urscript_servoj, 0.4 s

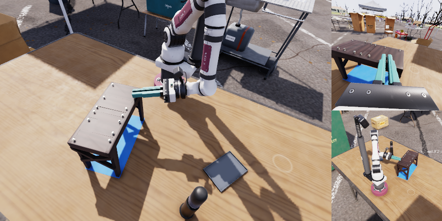R joints -50 36 131 -101 103 -45, 310 16 208, 50 -85 -17, -86 -51 1, 6. Camera 645 293 619, -59 -28 -76, -49 87 7
servoj([-0.8676, 0.6316, 2.2835, -1.7622, 1.7944, -0.7826])
rq_move(236)

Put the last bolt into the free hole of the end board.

servoj([-0.8619, 0.6408, 2.2802, -1.7591, 1.7898, -0.7690])
rq_move(244)
